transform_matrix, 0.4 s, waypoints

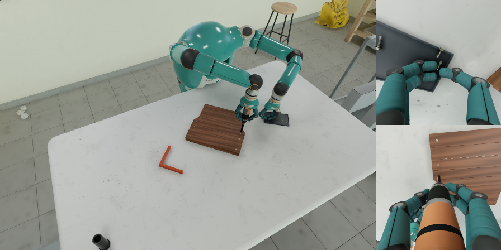R 566 -78 169, 0 0 -100, -74 -67 -1, 25, tips 0 -22 145, 12 22 146, -12 19 146. L 520 144 4, -2 -10 -99, -28 -96 10, 3, tips 0 10 129, 12 -10 131, -12 -10 131. Base. Camera 1151 -687 1065, -58 27 -77, 44 90 -1
right matrix: 0.671 -0.741 0.004 0.566 -0.741 -0.671 0.004 -0.078 0.000 -0.006 -1.000 0.169; gripper: 0.025; thumb: 0.000 -0.022 0.145; index: 0.012 0.022 0.146; middle: -0.012 0.019 0.146
left matrix: 0.961 -0.277 -0.019 0.520 -0.277 -0.955 -0.103 0.144 0.011 0.104 -0.995 0.004; gripper: 0.003; thumb: 0.000 0.010 0.129; index: 0.012 -0.010 0.131; middle: -0.012 -0.010 0.131
base: 0.000 0.000 0.000

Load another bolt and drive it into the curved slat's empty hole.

right matrix: 0.671 -0.741 0.005 0.566 -0.741 -0.671 0.004 -0.077 0.000 -0.006 -1.000 0.171; gripper: 0.010; thumb: 0.000 -0.007 0.139; index: 0.012 0.010 0.142; middle: -0.012 0.009 0.142
left matrix: 0.960 -0.278 -0.021 0.519 -0.279 -0.955 -0.101 0.144 0.008 0.103 -0.995 0.001; gripper: 0.009; thumb: 0.000 0.016 0.133
